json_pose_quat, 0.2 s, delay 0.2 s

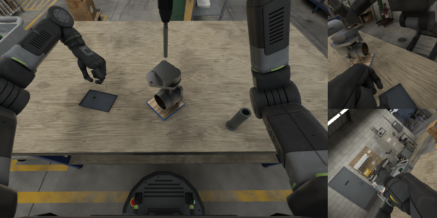R 450 50 1234, -57 82 1, 82 57 3, 0, tips 66 95 80, 22 47 75, 5 43 74, -11 42 74, -29 44 74. L 512 280 867, -32 10 -94, 35 93 -2, 4, tips 18 -33 106, 18 -61 108, 7 -43 74, -10 -40 66, -21 -39 60. Base. Head 0 50. Camera 140 1 1267, 53 0 -85, 0 -100 0
{"right": {"position": [0.450, 0.050, 1.234], "rotation": [0.624, -0.319, -0.628, -0.339], "gripper": 0.000, "thumb": [0.066, 0.095, 0.080], "index": [0.022, 0.047, 0.075], "middle": [0.005, 0.043, 0.074], "ring": [-0.011, 0.042, 0.074], "little": [-0.029, 0.044, 0.074]}, "left": {"position": [0.512, 0.280, 0.867], "rotation": [0.169, -0.179, -0.969, -0.021], "gripper": 0.004, "thumb": [0.018, -0.033, 0.106], "index": [0.018, -0.061, 0.108], "middle": [0.007, -0.043, 0.074], "ring": [-0.010, -0.040, 0.066], "little": [-0.021, -0.039, 0.060]}, "base": [0.000, 0.000, 0.000], "head": [0.000, 0.871]}

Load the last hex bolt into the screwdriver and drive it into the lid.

{"right": {"position": [0.449, 0.050, 1.234], "rotation": [0.622, -0.319, -0.631, -0.337], "thumb": [0.065, 0.096, 0.079], "index": [0.023, 0.047, 0.071], "middle": [0.005, 0.044, 0.070], "ring": [-0.011, 0.043, 0.071], "little": [-0.029, 0.044, 0.072]}, "left": {"position": [0.519, 0.311, 0.830], "rotation": [0.113, -0.396, -0.911, -0.039], "index": [0.018, -0.062, 0.107], "little": [-0.021, -0.040, 0.059]}}
